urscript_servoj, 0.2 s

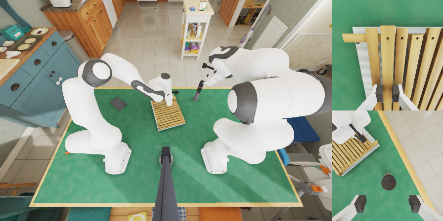R joints -51 -16 49 141 53 51 -102, 543 -313 1041, 21 43 -88, 90 -43 0, 72. L joints -10 43 48 119 -50 39 -182, 501 -5 829, 1 -3 -100, -96 -28 0, 15. Head 0 60. Camera -93 0 1656, 50 0 -87, 0 -100 0
servoj([-0.8943, -0.2867, 0.8584, 2.4612, 0.9169, 0.8888, -1.7770]) # right
rq_move(24) # right
servoj([-0.1676, 0.7451, 0.8364, 2.0838, -0.8752, 0.6815, -3.1794]) # left
rq_move(208) # left
set_head([-0.0012, 1.0479])

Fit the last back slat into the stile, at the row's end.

servoj([-0.1614, 0.7526, 0.8281, 2.0809, -0.8824, 0.6765, -3.1754]) # left
rq_move(218) # left
set_head([-0.0023, 1.0488])
